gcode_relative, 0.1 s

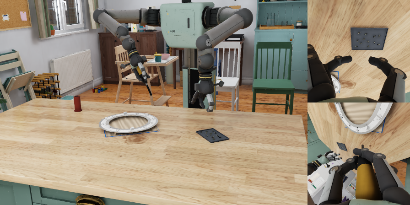R 491 -23 210, 21 60 -77, -55 -58 -60, 22, tips 0 -7 144, 23 -4 141, 0 32 146, -23 -7 140. L 591 402 121, -1 0 -100, 62 78 -1, 37, tips 0 32 130, 23 -103 129, 0 -23 131, -23 -103 129. Base. Camera 1987 1095 622, -78 -56 -28, -57 82 -4

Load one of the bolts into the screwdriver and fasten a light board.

T1 G91 G1 X-6.2 Y16.3 Z-2.1 A0.0 B-3.5 C3.2 S6.8
T2 G91 G1 X-1.7 Y11.8 Z1.5 A0.1 B-0.2 C1.5 S24.4
T2 M100 (thumb) 0.0 -3.3 -0.4
T2 M100 (middle) 0.0 1.8 0.0
